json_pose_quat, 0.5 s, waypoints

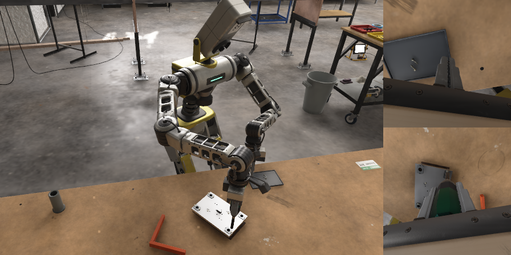R 571 -347 173, 2 2 -100, 53 -85 0, 35. L 419 -55 42, 19 -14 -97, -80 -59 -7, 2. Base. Camera 944 -883 925, -62 55 -57, 65 76 2
{"right": {"position": [0.571, -0.347, 0.173], "rotation": [0.005, -0.962, -0.274, -0.014], "gripper": 0.035}, "left": {"position": [0.419, -0.055, 0.042], "rotation": [0.018, 0.885, -0.451, 0.116], "gripper": 0.002}, "base": [0.000, 0.000, 0.000]}

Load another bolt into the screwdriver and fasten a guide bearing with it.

{"right": {"position": [0.571, -0.347, 0.174], "gripper": 0.025}, "left": {"position": [0.414, -0.079, 0.051], "rotation": [-0.020, 0.668, -0.700, 0.253], "gripper": 0.000}}
